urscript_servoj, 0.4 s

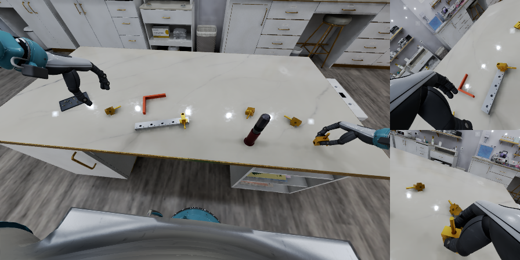R joints 21 79 -27 80 117 -42 -16, 484 -489 73, -2 43 -90, 100 -1 -2, 14, tips 15 33 124, 21 61 125, 4 63 125. L joints 94 85 -68 127 79 -72 34, 451 341 272, 0 1 -100, -99 17 0, 60, tips 15 -9 124, 21 -85 125, 4 -84 125. Torso joints 255. Base. Camera 161 7 538, 57 6 -82, 10 -100 0
servoj([0.3733, 1.3748, -0.4690, 1.3936, 2.0397, -0.7319, -0.2760]) # right
rq_move(218) # right
set_thumb([0.015, 0.033, 0.124]) # right
set_index([0.021, 0.061, 0.125]) # right
set_middle([0.004, 0.063, 0.125]) # right
servoj([1.6337, 1.4810, -1.1784, 2.2193, 1.3829, -1.2627, 0.5948]) # left
rq_move(94) # left
set_thumb([0.015, -0.009, 0.124]) # left
set_index([0.021, -0.085, 0.125]) # left
set_middle([0.004, -0.084, 0.125]) # left
set_torso([0.255])
set_base([0.000, 0.000, 0.0000])

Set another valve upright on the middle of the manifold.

servoj([0.4498, 1.2195, -0.4057, 1.0885, 2.2678, -1.0218, -0.4535]) # right
rq_move(255) # right
set_thumb([0.016, 0.048, 0.119]) # right
set_index([0.021, 0.052, 0.122]) # right
set_middle([0.004, 0.057, 0.123]) # right
servoj([1.6348, 1.4814, -1.1775, 2.2191, 1.3840, -1.2638, 0.5940]) # left
set_thumb([0.016, -0.009, 0.124]) # left
set_middle([0.005, -0.085, 0.125]) # left
